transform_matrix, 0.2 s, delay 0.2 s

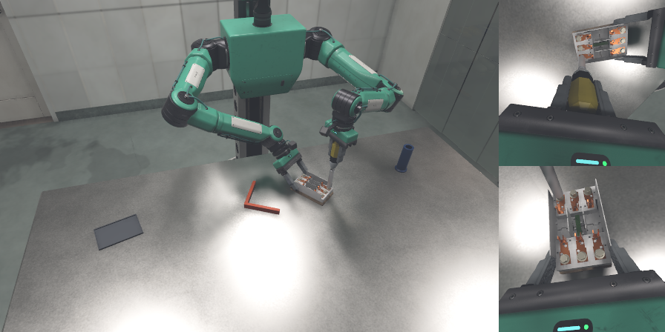R 561 20 27, 59 43 -68, 59 -81 0, 79. L 631 103 191, 0 -1 -100, -96 -28 1, 33. Base. Camera 1457 -415 943, -74 19 -65, 25 97 -1
right matrix: 0.551 0.588 0.592 0.561 0.399 -0.809 0.431 0.020 0.733 -0.001 -0.681 0.027; gripper: 0.079
left matrix: 0.279 -0.960 -0.004 0.631 -0.960 -0.279 -0.005 0.103 0.004 0.006 -1.000 0.191; gripper: 0.033
base: 0.000 0.000 0.000

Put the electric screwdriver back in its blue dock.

right matrix: 0.561 0.588 0.583 0.561 0.407 -0.809 0.424 0.019 0.721 -0.001 -0.693 0.019; gripper: 0.069
left matrix: 0.326 -0.945 0.002 0.628 -0.945 -0.326 -0.003 0.127 0.004 0.000 -1.000 0.229; gripper: 0.000
